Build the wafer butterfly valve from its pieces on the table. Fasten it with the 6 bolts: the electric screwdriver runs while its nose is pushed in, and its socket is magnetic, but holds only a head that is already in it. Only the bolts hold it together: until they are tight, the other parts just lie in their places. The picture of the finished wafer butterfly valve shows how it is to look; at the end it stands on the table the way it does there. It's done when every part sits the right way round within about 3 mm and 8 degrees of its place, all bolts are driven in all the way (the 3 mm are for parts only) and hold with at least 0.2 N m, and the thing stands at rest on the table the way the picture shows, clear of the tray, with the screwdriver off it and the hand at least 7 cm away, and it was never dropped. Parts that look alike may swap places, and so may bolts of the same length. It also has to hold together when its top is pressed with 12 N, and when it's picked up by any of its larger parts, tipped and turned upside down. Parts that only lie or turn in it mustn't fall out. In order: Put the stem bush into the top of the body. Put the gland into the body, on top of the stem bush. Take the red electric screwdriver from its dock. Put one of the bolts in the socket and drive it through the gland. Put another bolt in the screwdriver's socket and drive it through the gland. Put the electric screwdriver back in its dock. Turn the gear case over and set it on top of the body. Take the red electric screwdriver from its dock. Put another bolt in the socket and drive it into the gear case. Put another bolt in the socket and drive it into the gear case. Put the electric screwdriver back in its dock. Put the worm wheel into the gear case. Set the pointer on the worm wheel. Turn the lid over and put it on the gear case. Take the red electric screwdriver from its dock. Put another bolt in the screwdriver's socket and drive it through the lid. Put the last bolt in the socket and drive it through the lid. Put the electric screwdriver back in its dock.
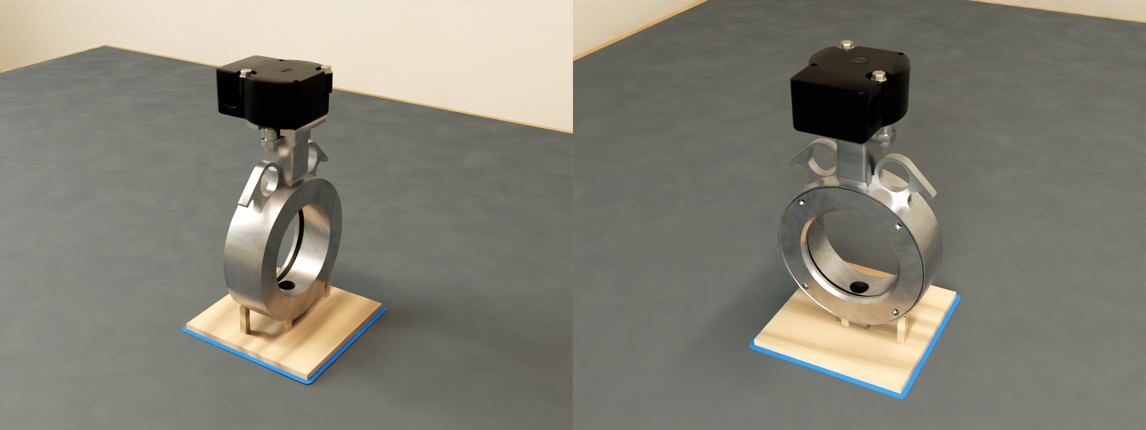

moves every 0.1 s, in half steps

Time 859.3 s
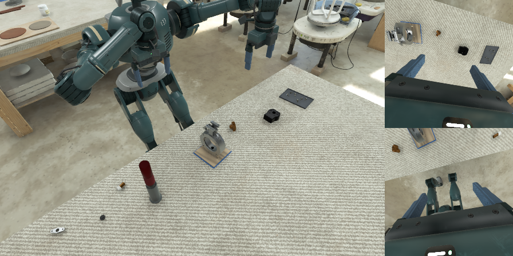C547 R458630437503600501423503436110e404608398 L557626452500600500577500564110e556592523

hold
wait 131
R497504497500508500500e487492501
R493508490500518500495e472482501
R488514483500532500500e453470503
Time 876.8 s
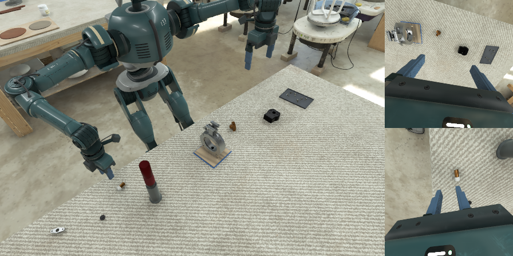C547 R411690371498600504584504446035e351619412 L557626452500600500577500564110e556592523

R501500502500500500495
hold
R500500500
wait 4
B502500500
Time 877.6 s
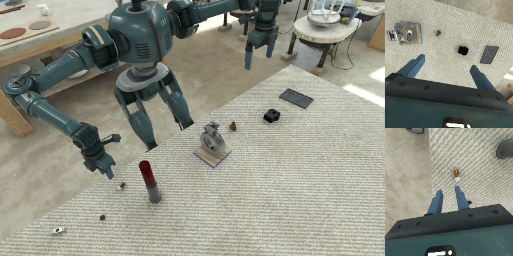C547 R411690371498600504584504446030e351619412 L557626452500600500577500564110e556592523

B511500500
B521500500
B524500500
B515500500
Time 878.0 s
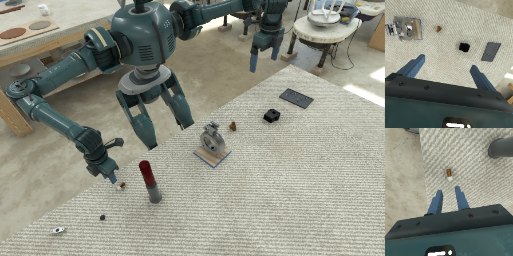C547 R416690365498600504584504446030e355619407 L562627446500600500577500564110e561592517

hold
hold
hold
hold
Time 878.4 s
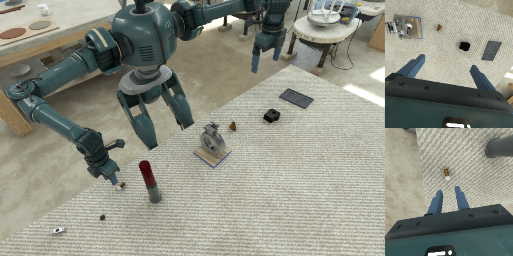C547 R416690364498600504584504446030e356619406 L562626445500600500577500564110e561592517

hold
hold
hold
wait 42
R500502500
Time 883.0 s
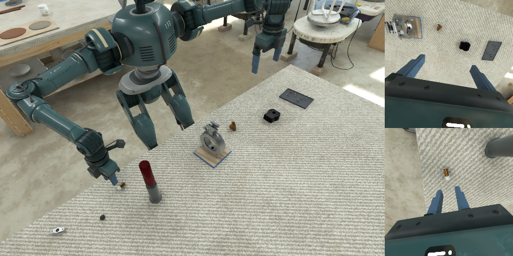C547 R416690364498600504584504446030e356619406 L562626445500600500577500564110e561592517

R500512500
R498528501500502500500
R498548501500504500500
R498560501500506500500
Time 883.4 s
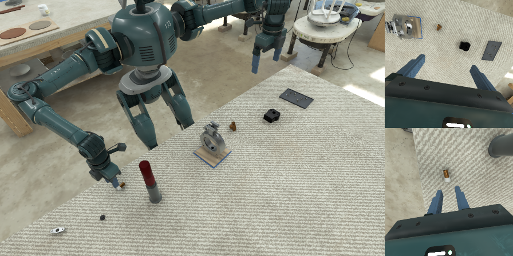C547 R416696364498600504583504445030e357620405 L562626445500600500577500564110e561592517

R498560501
R498554501500504500500
R501542502
R501530502
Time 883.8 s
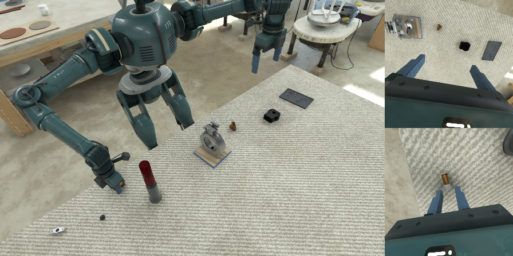C547 R416708365498600504582504442030e359623404 L562626445500600500577500564110e561592517

R500520500
R499510498
R500504500
hold
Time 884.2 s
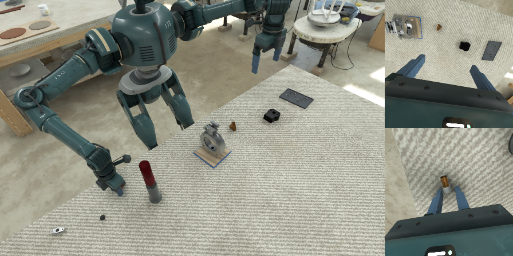C547 R416711365498600504582504442030e360624403 L562626445500600500577500564110e561592517

hold
R498500501500500500493
hold
hold
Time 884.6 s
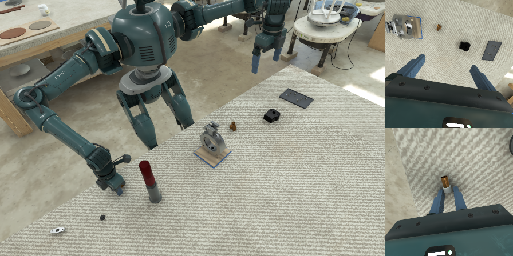C547 R415711365498600504582504442023e360624404 L562626445500600500577500564110e561592517

R500500500500500500493
hold
R500500500500500500493
hold
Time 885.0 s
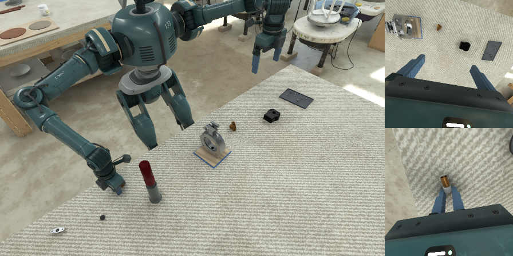C547 R415711365498600504582504443016e360624404 L562626445500600500577500564110e561592517

hold
R500500500500500500504
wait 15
R502496499 L497502499499498503497
R502488499 L491508495496490506500
R503474501499498498500 L484518489492480512493
R503456503501494497500 L475528483488468523500
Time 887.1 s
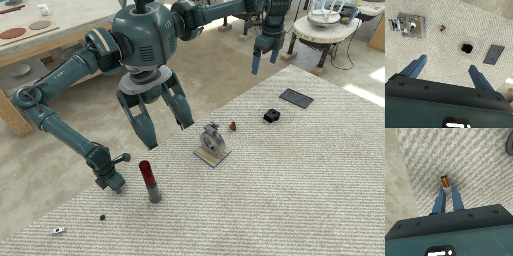C547 R416708365498600503582504443016e359623404 L560628444496600496572506570100e562594517

R510442507506484493500 L469534479483460531491
R520434511510470487500 L465538476484456533500
R529430516510460483500 L463538475488454536492
R531428517513452479500 L463538475489456540500
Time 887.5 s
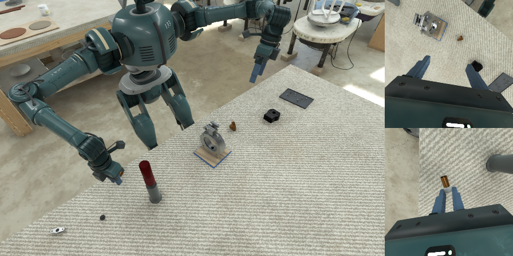C547 R420694367506599509592498461016e356621406 L552637439475595481541529587083e565602522

R535430520514448478500 L463538475490458542492
R537432519511448475500 L463538475493458543500
R539434518506450473500 L463536475496460545491
R541438519505450472500 L463534475499462547500e506536519
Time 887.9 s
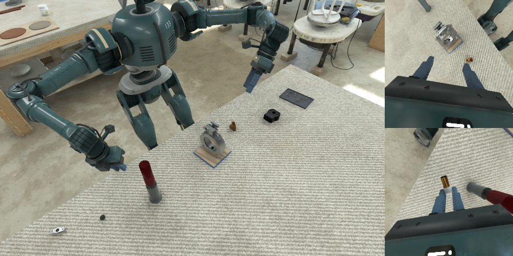C547 R429678371518596522598482499016e356619406 L544645433454581464500540592067e568612526

R547446523502450471500 L463532477500464548492
R558464527499452468500 L463532477500466550500
R567478532495454465500 L464532479503470551492
R575484535492456462500 L466530478506472552500
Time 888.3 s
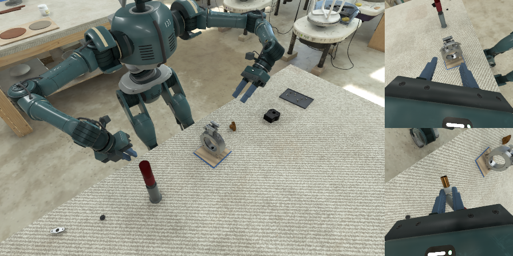C547 R442669377531590530584459534016e360618403 L535651427438561451462531587051e568621529

R577486536491456460500 L466532478508474553492
R577488536490458458500 L467532480507478551500
R576486534488460457500 L472530482506482548497
R575486535484464455500e519508489 L481520487505488535500
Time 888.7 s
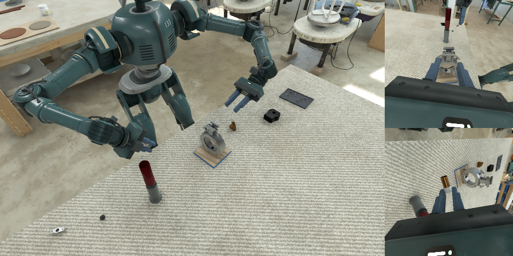C547 R459666385547580536552441562016e364620401 L528658423427537442440506580040e567633530

R576486534482466453500 L488512492503494521500
R577482536481468452500
R575484537481470452500
R574484533480476450500 L500500500500500500500
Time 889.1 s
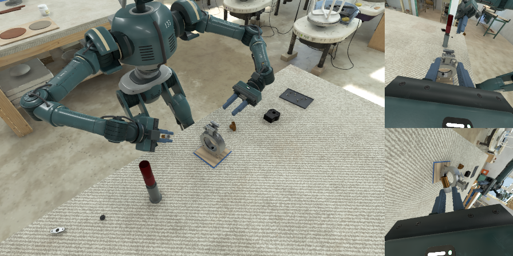C547 R477662394564565540512440579016e369624398 L527659422426531441437499578040e566637529

R576484532477478449500
R576484534476480447500
R575482535476484447500e532536493
R571482532477488449500 Le504492500
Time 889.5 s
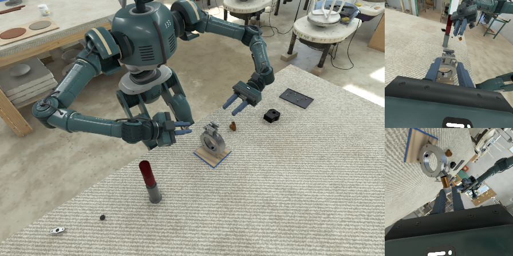C547 R494658401580543541478457588016e376631397 L527660422426531441437499578040e566637529

R568478529477490449500
R564472526476494447500 L500498500
R562470525477496449500
R555474526480498454500
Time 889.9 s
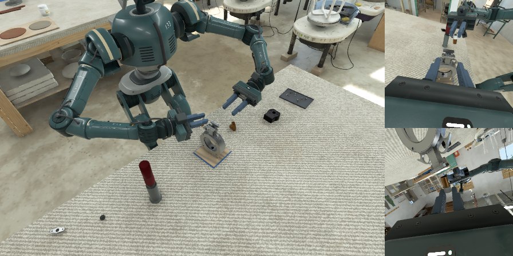C547 R508652408590517541461485591016e385644397 L527659422426531441437499578040e566636529

R545484522483500462500
R528504514489500476500
R514520507495500489500
R505520502
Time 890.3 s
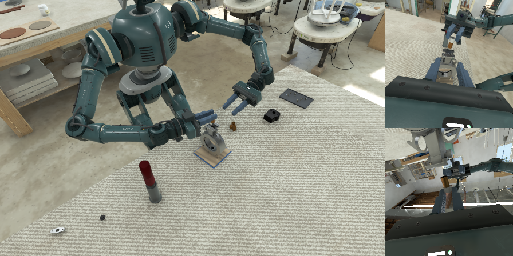C547 R515651411591502540460501592016e391655401 L527660422426531441437499578040e566636529

R501514502
R498506501500500500500
hold
hold
hold
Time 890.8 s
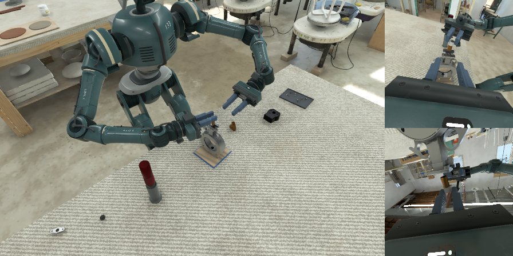C547 R515653411591502540460501591016e391656402 L527660422426531441437499578040e566636529

hold
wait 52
R499502503501500502500
R499504503500500504500
R498506501
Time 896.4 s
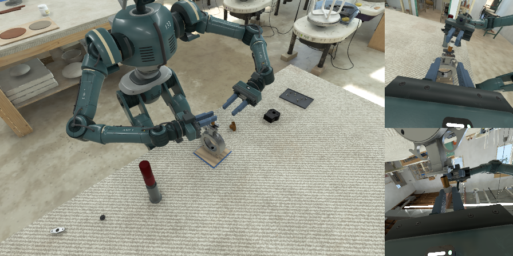C547 R515654411591504540460501592016e391655401 L527660422426531441437499578040e566636529

R500508500
R500510500
R500510500
R500510500
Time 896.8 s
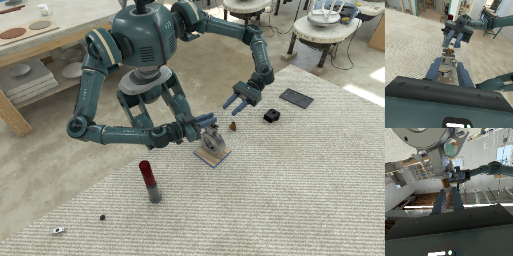C547 R515656411591504540460501591016e391656402 L527660422426531441437499578040e566636529

R500510500
R500510500
R500510500
R501510502
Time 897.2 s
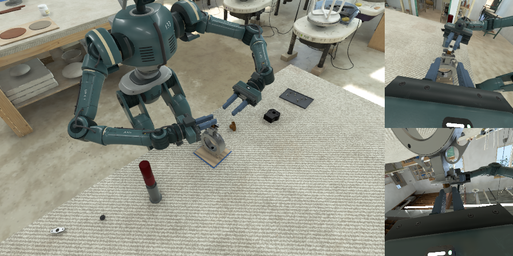C547 R515658411591504540460501592016e391658402 L527660422426531441437499578040e566636529

R501510502
R500510500
R500510500
R500510500
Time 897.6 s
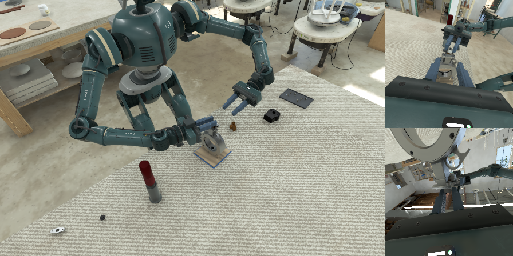C547 R515661412591504540460501591016e391659403 L527660422426531441437499578040e566636529

R500510500
R499510498
R499510498
R502510499
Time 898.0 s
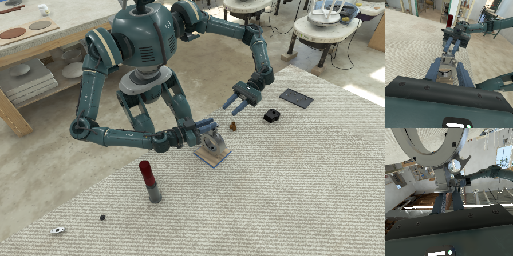C547 R515663411591503540460501591016e391660404 L527660422426531441437499578040e566636529

R503510501
R500510500
R500496500
hold
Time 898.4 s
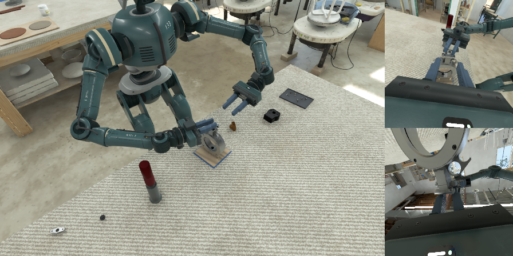C547 R515663412591504540460501591016e391660404 L527660422426531441437499578040e566636529

hold
hold
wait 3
R500500500500500500515
R500500500500500500510
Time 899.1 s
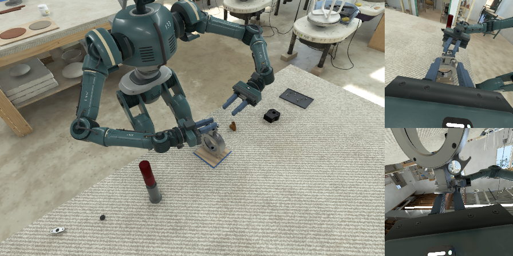C547 R515663412591504540460501591024e391660404 L527660422426531441437499578040e566636529

hold
hold
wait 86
R495498498 L503498503
R491492495 L508496508
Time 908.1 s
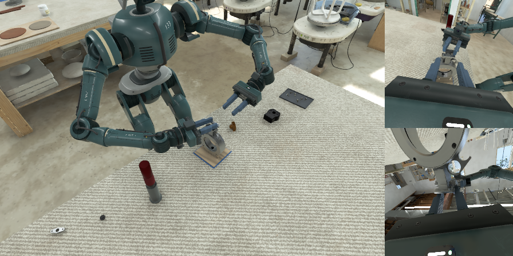C547 R514663411591504540460501591026e391660404 L527659422426531441437499578040e566636529

R480486489496500502500 L513486518498500501500
R463478481493498503503 L516472530497500503500
R447474475483496505500 L511458543494500507500
R436470469471494509505 L502444554493500510500
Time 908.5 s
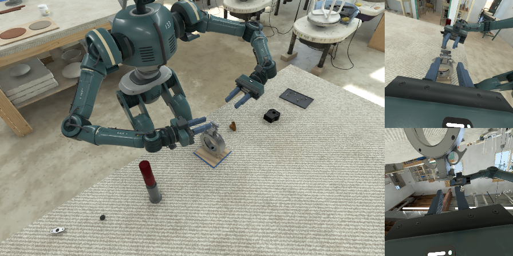C547 R507658408591509541459506591029e384654402 L530654428425528440437499578040e567634537

R428474466465490511500 L497438558492500512500
R427482463462490513503 L496436559490500513500
R423492460460488513500 L497436556490502513500
R417502460461486515500 L499436553490502511500
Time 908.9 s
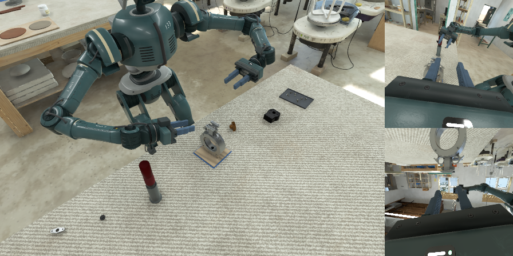C547 R490654400586529542450527582037e373642400 L529639441423517438437498578040e567632550

R412506460461484515500 L500448544491500510500
R415508461461482515504 L499464531494500507500
R418508458463482516500 L498478516497502503500
R416508454464482518503 L498492505499502503500
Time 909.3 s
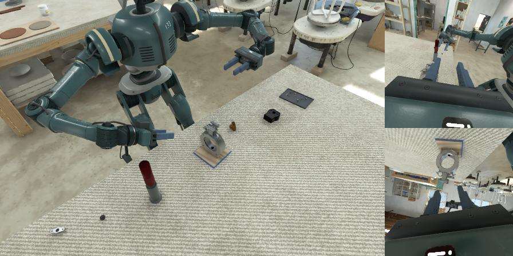C547 R471656391576551540437542565041e364634403 L529631449422510438437499578040e566630558

R414506453463480521500
R411506452463480521500
R408506451466478522500
R408508451467476524506
